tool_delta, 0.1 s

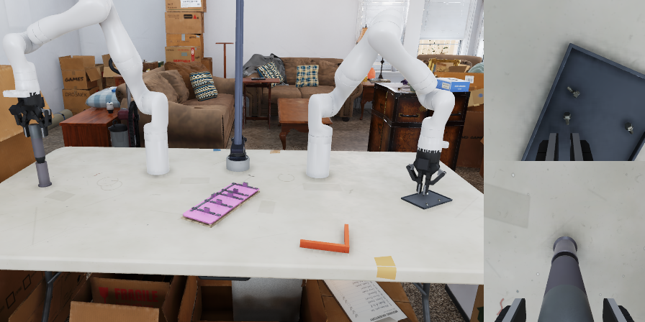R -750 375 1390, 1 100 1, -99 1 16, 61. L 639 543 1278, 0 100 0, 78 0 -63, 9. Camera 585, 0 33 94, 100 0 0

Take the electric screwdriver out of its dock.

R500500502500500500500 L500500500500500500501
